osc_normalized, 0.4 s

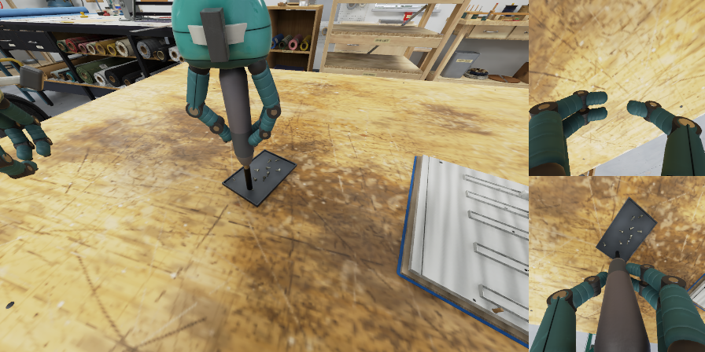R 391 113 144, 9 -1 -100, 29 -96 3, 21, tips 0 -19 143, 12 20 146, -12 19 146. L 299 436 88, -2 1 -100, -66 -75 1, 23, tips 0 21 130, 12 -19 130, -12 -19 130. Base. Head 15 45. Camera 186 21 277, 68 18 -71, 26 -97 0

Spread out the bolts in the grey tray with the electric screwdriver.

[0.061, 0.029, 0.010, 0.017, -0.004, -0.158, 0.90, 0.000, 0.000, 0.000, 0.000, 0.000, 0.000, 0.000, 0.000, 0.000, 0.000, 0.000, 0.000, 0.000, 0.000, 0.000, 0.63, 0.000, 0.000, 0.000, 0.000, 0.000, 0.000, 0.000, 0.000, 0.000, 0.000, 0.000, 0.000, 0.000, 0.000]
